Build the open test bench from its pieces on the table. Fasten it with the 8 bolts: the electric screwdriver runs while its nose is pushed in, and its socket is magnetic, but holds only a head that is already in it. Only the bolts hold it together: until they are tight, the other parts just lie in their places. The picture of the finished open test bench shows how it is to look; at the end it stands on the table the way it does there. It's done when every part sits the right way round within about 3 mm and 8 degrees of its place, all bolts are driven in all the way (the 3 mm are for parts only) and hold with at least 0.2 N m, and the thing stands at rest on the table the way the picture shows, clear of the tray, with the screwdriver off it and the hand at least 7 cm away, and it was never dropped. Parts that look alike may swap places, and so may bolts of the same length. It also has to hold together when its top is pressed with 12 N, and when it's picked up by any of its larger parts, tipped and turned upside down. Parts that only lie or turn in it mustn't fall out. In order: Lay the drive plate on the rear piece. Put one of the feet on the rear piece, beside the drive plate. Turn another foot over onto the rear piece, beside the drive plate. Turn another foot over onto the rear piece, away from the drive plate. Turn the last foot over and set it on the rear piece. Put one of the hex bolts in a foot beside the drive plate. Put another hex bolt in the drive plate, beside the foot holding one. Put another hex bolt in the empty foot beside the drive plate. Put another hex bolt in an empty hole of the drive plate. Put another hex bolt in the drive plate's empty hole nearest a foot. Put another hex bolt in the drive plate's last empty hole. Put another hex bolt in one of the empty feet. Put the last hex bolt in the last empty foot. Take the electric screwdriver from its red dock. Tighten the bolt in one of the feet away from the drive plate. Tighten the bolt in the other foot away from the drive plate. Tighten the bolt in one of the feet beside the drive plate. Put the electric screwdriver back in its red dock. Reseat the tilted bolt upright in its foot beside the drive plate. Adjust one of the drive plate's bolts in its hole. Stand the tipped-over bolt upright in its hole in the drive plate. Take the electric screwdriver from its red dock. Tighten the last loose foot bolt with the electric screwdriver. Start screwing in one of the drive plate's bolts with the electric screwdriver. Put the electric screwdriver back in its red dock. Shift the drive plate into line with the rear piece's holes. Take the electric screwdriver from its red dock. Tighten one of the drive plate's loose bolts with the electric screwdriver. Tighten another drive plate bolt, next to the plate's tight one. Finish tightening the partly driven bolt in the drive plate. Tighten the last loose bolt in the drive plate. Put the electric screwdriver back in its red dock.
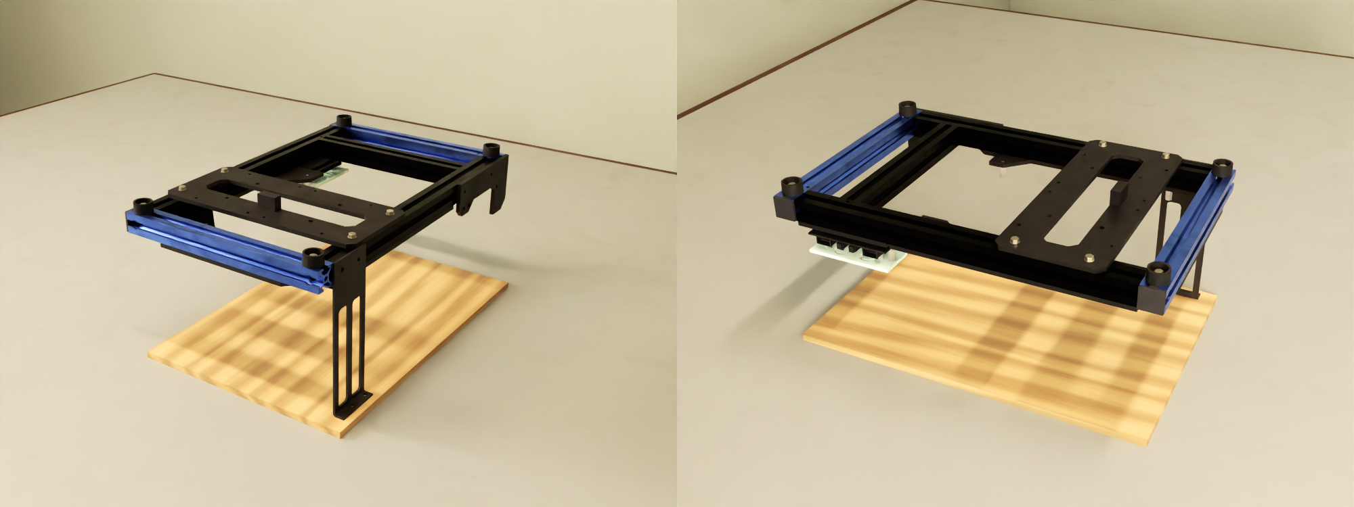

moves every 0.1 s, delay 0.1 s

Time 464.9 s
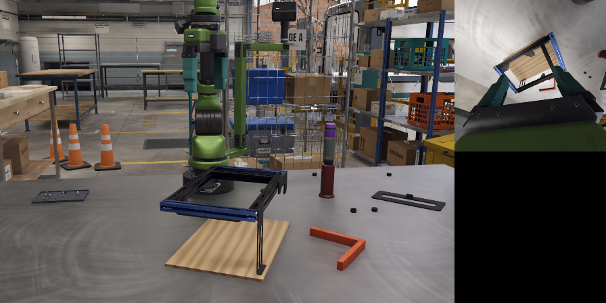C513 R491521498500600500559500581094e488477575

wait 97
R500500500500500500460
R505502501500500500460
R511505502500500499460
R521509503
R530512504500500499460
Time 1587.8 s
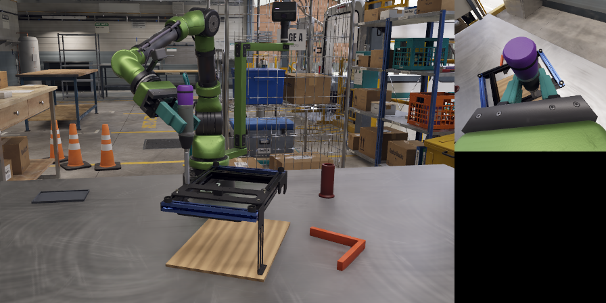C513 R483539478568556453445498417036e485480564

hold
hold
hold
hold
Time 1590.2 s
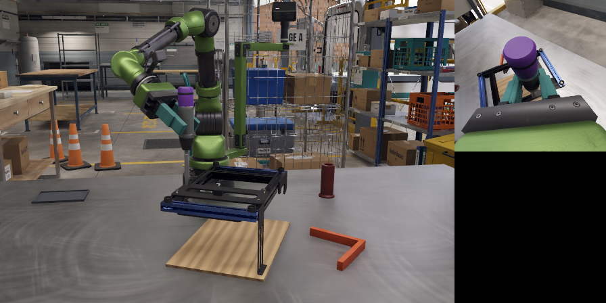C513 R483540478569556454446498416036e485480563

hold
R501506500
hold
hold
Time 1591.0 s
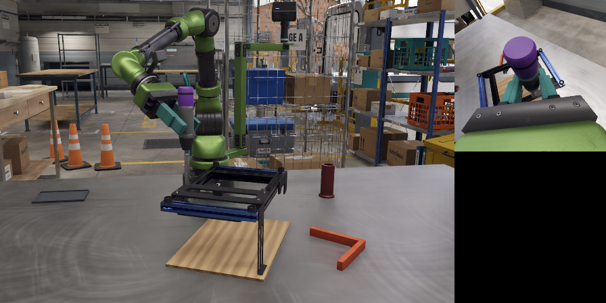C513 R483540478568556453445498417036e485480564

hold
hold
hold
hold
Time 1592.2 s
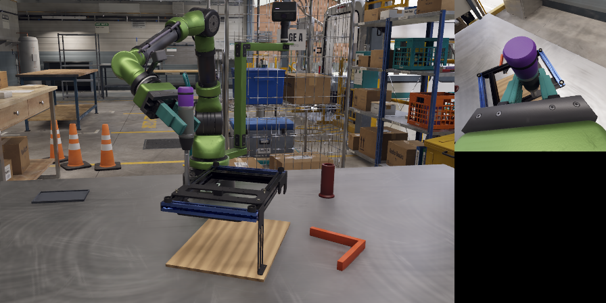C513 R483540478568556453445498417036e485480564

hold
hold
hold
hold
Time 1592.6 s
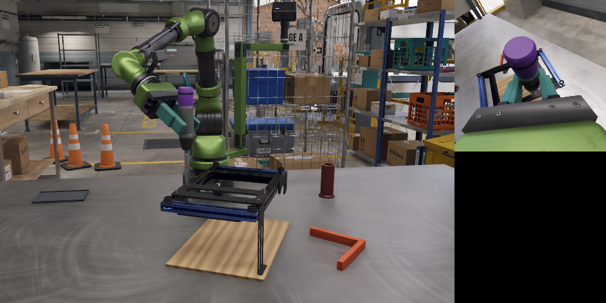C513 R483540478568556453445498417036e485480564

hold
hold
hold
hold
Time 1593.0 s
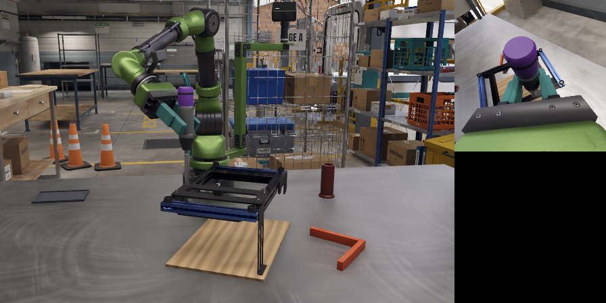C513 R483540478568556453445498417036e485480564

hold
hold
hold
hold
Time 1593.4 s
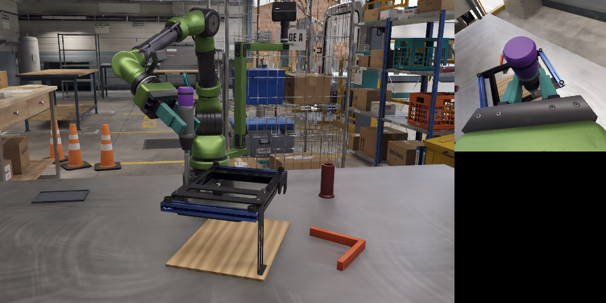C513 R483540478568556453445498417036e485480564

hold
hold
hold
hold
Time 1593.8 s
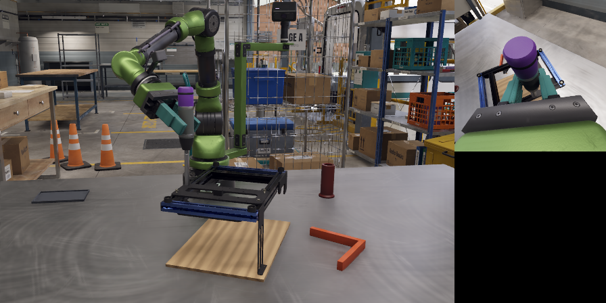C513 R483540478568556453445498417036e485480564

hold
hold
hold
hold
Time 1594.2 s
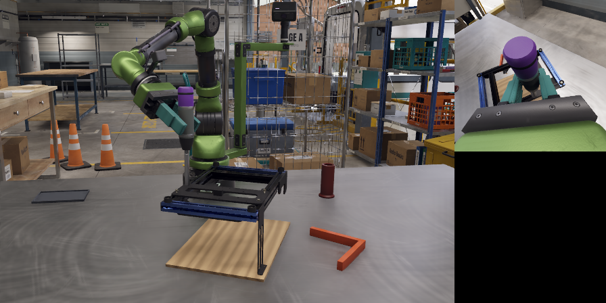C513 R483540478568556453445498417036e485480564

hold
hold
hold
hold
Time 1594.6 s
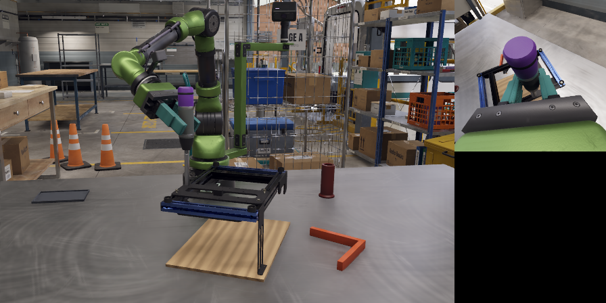C513 R483540478568556453445498417036e485480564

hold
hold
hold
hold
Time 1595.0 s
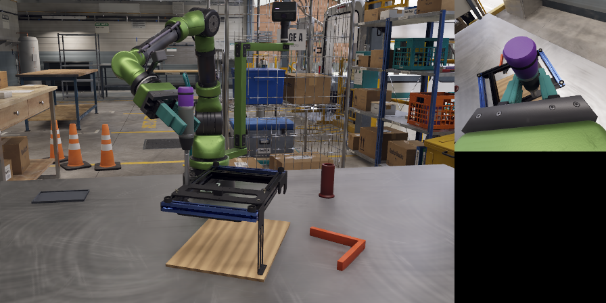C513 R483540478568556453445498417036e485480564

hold
hold
hold
R500504499
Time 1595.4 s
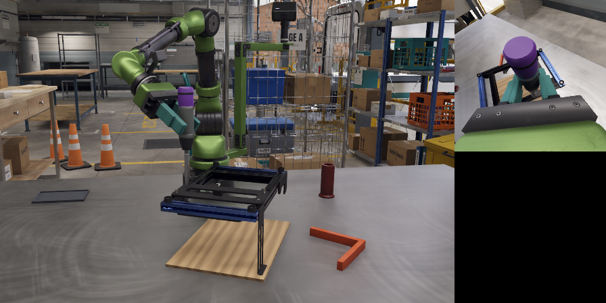C513 R483540478568556453445498417036e485480564

R501502499
R500499499
R500497499
R499497499
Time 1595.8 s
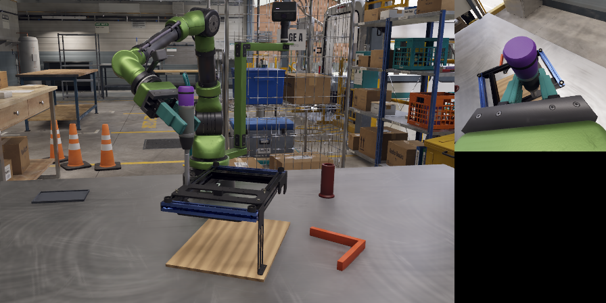C513 R483539477568556453445498417036e486480564

R499496499
R499495499
R499494499
hold
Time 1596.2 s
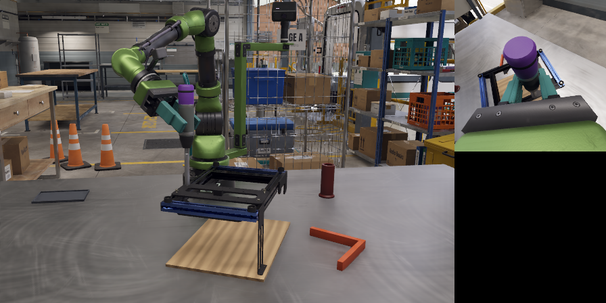C513 R483538477568557454445498417036e486480564

hold
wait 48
R500498500
R500496500
R500495500
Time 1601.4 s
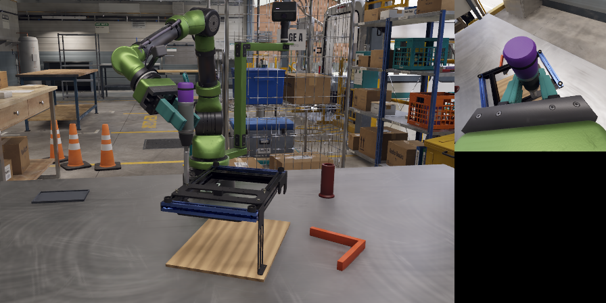C513 R483537477568556453445497417036e486479565

R499494500
R498492496500502500500
R496490491500504500500
R491492479500507500500
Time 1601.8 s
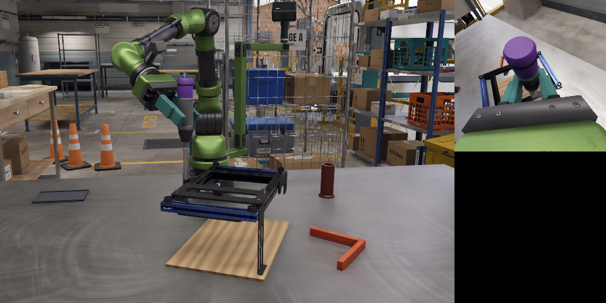C513 R483535476567556452444497417036e486479565

R486497468500511499500
R487500470500511499500
R489500478500509500500
R493502486500506500500
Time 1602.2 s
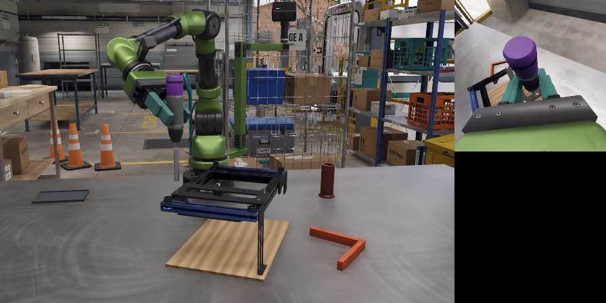C513 R478533465561556444433498426036e486481559

R496504493
R499503498
hold
hold
